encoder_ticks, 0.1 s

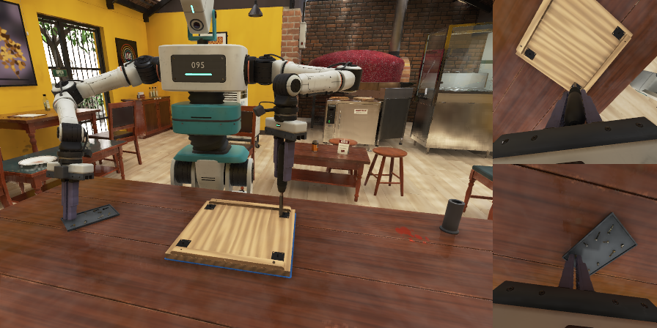R joints 54 62 -80 101 -123 62 -131, 476 -342 18, 25 -2 -97, 7 100 0, 6. L joints 77 69 -83 116 -97 87 -3, 399 318 158, 1 0 -100, -77 -64 -1, 30. Torso joints 396. Base. Camera 1166 294 440, -94 -11 -31, -11 99 1
2663,2755,1139,3194,652,2750,559,6,2925,2829,1099,3365,947,3041,2013,30,396,0,0,2048

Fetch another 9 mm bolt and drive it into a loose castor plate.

2663,2755,1139,3195,652,2750,559,6,2924,2830,1100,3363,949,3041,2011,1,396,0,0,2048
